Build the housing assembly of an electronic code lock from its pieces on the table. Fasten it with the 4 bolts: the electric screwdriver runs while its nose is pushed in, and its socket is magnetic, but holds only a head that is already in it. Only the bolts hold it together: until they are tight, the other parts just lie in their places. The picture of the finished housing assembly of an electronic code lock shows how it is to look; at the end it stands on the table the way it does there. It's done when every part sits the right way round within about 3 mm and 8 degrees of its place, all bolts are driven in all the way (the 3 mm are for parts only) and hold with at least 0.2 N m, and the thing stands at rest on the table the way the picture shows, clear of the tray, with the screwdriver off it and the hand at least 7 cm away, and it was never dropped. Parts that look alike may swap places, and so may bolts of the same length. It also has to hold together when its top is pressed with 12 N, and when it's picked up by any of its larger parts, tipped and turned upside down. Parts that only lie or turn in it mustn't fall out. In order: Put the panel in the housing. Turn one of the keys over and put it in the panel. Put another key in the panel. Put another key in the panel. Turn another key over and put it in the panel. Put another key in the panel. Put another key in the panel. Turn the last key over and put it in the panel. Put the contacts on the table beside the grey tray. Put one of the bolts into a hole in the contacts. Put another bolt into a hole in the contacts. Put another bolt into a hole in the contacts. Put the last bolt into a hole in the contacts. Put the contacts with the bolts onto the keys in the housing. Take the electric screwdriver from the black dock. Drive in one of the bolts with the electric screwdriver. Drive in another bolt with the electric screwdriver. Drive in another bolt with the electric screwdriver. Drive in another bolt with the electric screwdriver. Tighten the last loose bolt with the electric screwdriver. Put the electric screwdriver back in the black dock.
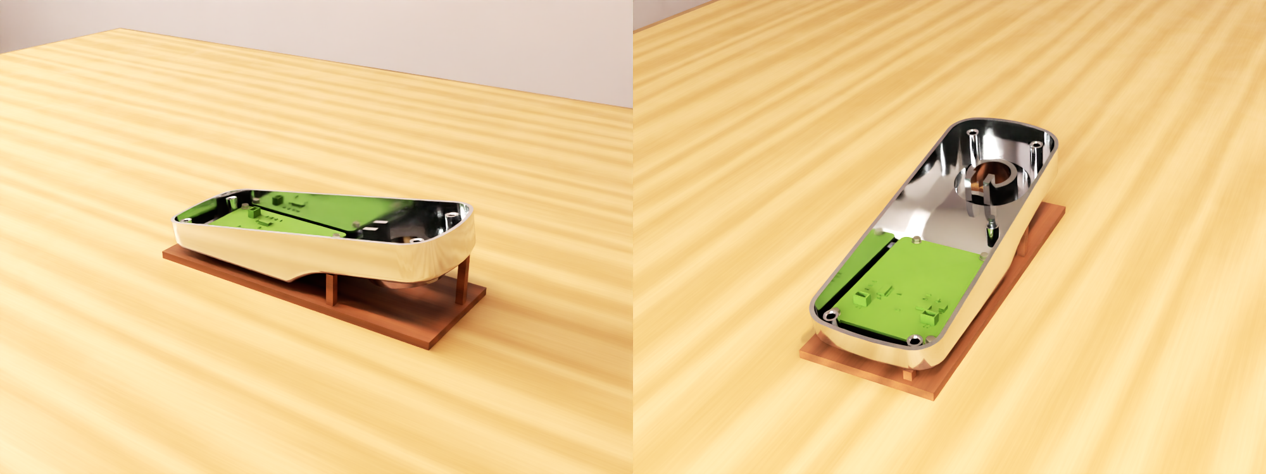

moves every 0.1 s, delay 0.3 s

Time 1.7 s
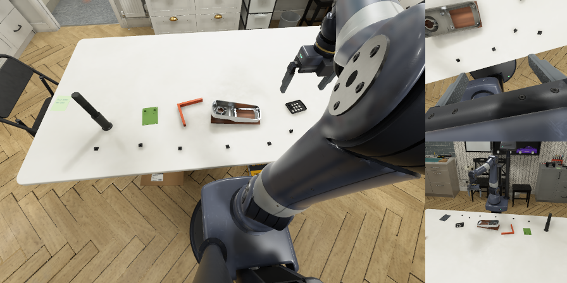C562 R565599341500600501600500509110e533524265

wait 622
R503504502500500500493
R510512508500499500500
R517520515500497501483
R522527522500496501500
R526532526500496501484
R528535527500496501500
R529535527500496500484
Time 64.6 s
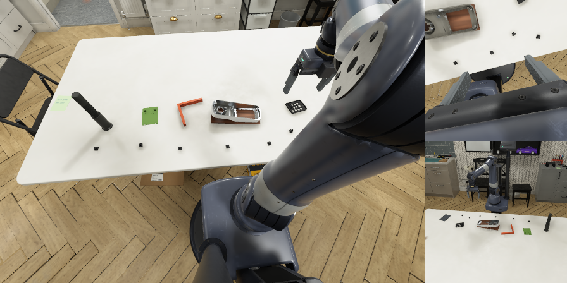C562 R569604345500600501599500511094e535525270

R528533526500496500500
R528533526500496500483
R529533526500496501500
R529533526500496501483
R529533525500496500500
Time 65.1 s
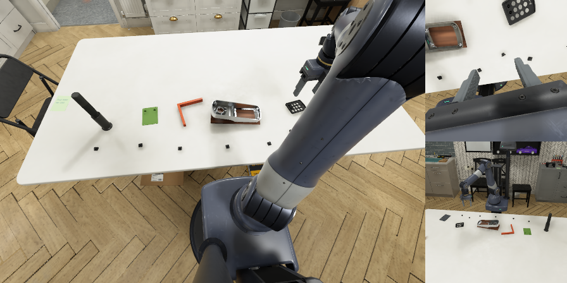C562 R584623359498600500598502519066e548531291

R528533526500495500484
R527533526501495500500
R527535525501496501485
R526535525500497501500
R521533521500497500495
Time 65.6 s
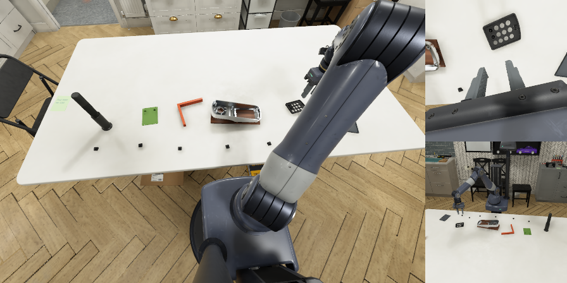C562 R600641373496600499596504527031e562545311

R512529512
R505521505
R501509501
hold
hold
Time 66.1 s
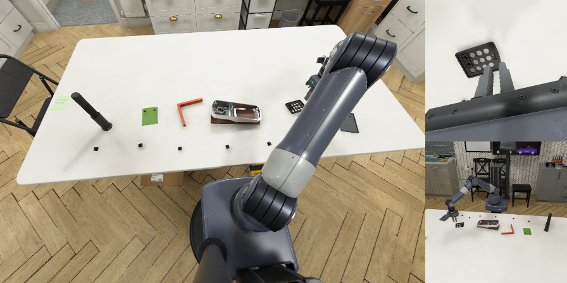C562 R616657390495600498594506533014e577560328

R500499499
hold
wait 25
R499501500
R499510500500499500500
R499519501
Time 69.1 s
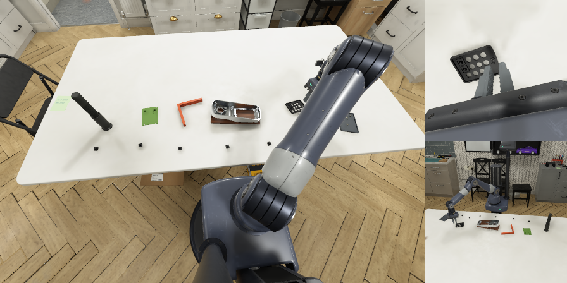C562 R612663385495600498594505533014e573565324

R499519500
R500514499
R500506499500500500500
hold
hold
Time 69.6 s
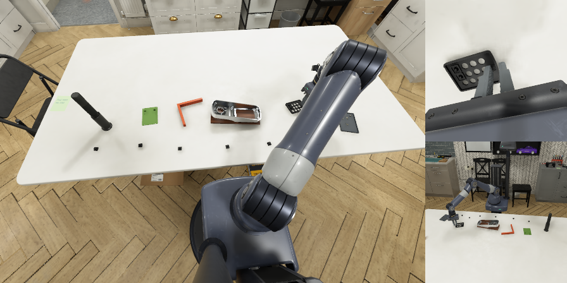C562 R612670386495600498594505533014e574568326

R500499499500500500496
hold
R500500499500500500497
hold
R499499500500500500497
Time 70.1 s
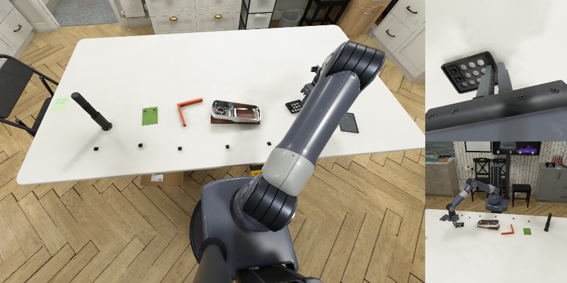C562 R612671385495600498594505533009e575569327

hold
hold
R500499499500500500505
hold
hold
hold
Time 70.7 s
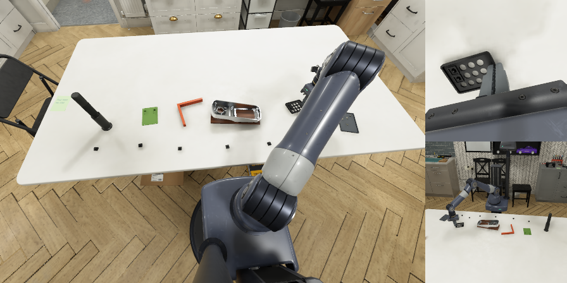C562 R612671386495600498594505533003e575569327

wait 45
R499497499
R496488498
R489480497500502500500
R475478493500504500500
R461483488500506501500
R454487487500507501500
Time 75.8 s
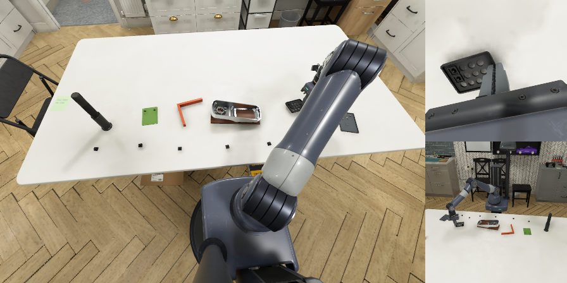C562 R615665390495600498594505533003e578565331

R454490487500508500500
R453491486500508500500
R453490486500507501500
R453489486500507501500
R452490486500508501500
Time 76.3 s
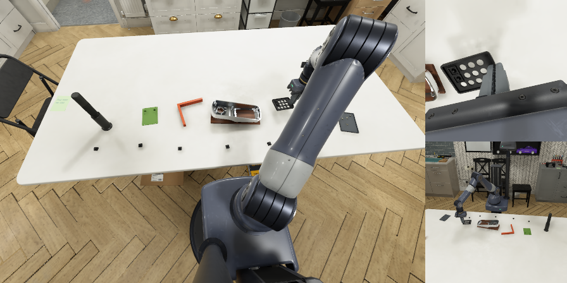C562 R589660379495600499598505521003e562553320

R451491485500508501500
R452491485500507501500
R455492486500507501500
R459495488500507501500
R472505492
